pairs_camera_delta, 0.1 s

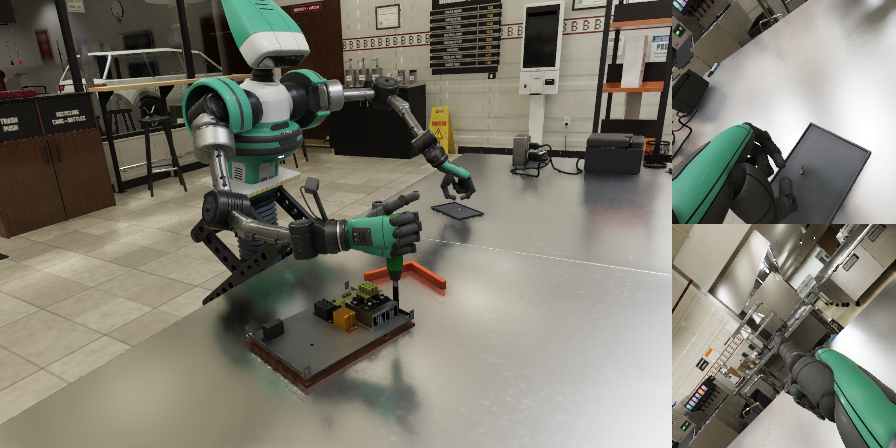R 155 -17 897, 87 -24 42, 46 15 -87, 0, tips 66 95 80, 22 42 74, 5 40 73, -11 39 73, -29 45 75. L 390 -74 1540, 6 94 33, -100 5 4, 4, tips 17 -34 106, 18 -60 108, 6 -44 74, -10 -40 66, -21 -39 60. Base. Camera 484, -6 -94 -32

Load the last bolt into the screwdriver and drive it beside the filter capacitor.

R: position x=+0 y=+0 z=+0 rotation rx=-0.1 ry=+0.0 rz=+0.1 thumb thumb_x=-1 thumb_y=+0 thumb_z=+0 index index_x=+0 index_y=+2 index_z=-3 middle middle_x=+0 middle_y=+2 middle_z=-4 ring ring_x=+0 ring_y=+1 ring_z=-3 little little_x=+0 little_y=+0 little_z=-1 | L: position x=+0 y=+0 z=+0 rotation rx=-0.2 ry=-3.1 rz=-1.1 grip=+1 thumb thumb_x=+0 thumb_y=+0 thumb_z=+0 index index_x=+0 index_y=+0 index_z=+0 middle middle_x=+0 middle_y=+0 middle_z=+0 ring ring_x=+0 ring_y=+0 ring_z=+0 little little_x=+0 little_y=+0 little_z=+0 | base forward=+0 left=+0 turn_left=+0.0
